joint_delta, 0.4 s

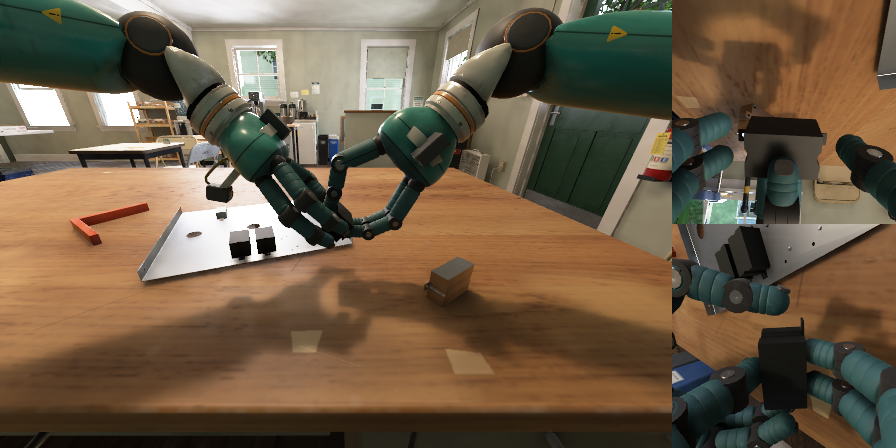R joints 72 54 -46 108 -87 60 -32, 473 -10 98, 0 71 -71, 0 -71 -71, 21, tips 0 -20 145, 12 19 146, -12 19 146. L joints 86 61 -67 109 -78 44 57, 473 7 94, 0 -70 -71, 100 1 0, 65, tips 0 42 146, 12 -41 147, -12 -40 147. Torso joints 407. Base. Head 0 24. Camera 191 0 210, 91 0 -41, 0 -100 0

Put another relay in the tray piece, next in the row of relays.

R500500500500500500500485t500513495i500489496m500489496 L500500500500500500500460t500484500i500516500m500516500 B500500500 E500500
